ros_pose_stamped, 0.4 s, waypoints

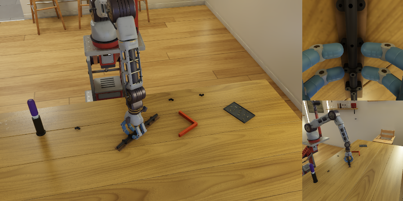R 764 62 14, 7 -8 -99, 79 62 0, 21, tips 18 -18 130, 18 18 130, -18 20 131, -18 -20 131. Base. Camera 1806 -79 1125, -75 17 -64, 21 98 1
pose: {position: {x: 0.7640, y: 0.0620, z: 0.0144}, orientation: {x: 0.436, y: 0.899, z: -0.020, w: 0.047}}
gripper: {position: 0.0207}
thumb: {thumb_x: 0.0184, thumb_y: -0.0183, thumb_z: 0.1302}
index: {index_x: 0.0184, index_y: 0.0183, index_z: 0.1302}
middle: {middle_x: -0.0184, middle_y: 0.0196, middle_z: 0.1308}
ring: {ring_x: -0.0184, ring_y: -0.0198, ring_z: 0.1308}
base: {forward: 0.0000, left: 0.0000, turn_left: 0.000}

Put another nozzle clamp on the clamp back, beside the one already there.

pose: {position: {x: 0.7642, y: 0.0619, z: 0.0140}, orientation: {x: 0.436, y: 0.899, z: -0.020, w: 0.047}}
gripper: {position: 0.0248}
thumb: {thumb_x: 0.0184, thumb_y: -0.0206, thumb_z: 0.1315}
index: {index_x: 0.0184, index_y: 0.0203, index_z: 0.1312}
middle: {middle_x: -0.0184, middle_y: 0.0185, middle_z: 0.1305}
ring: {ring_x: -0.0184, ring_y: -0.0175, ring_z: 0.1297}
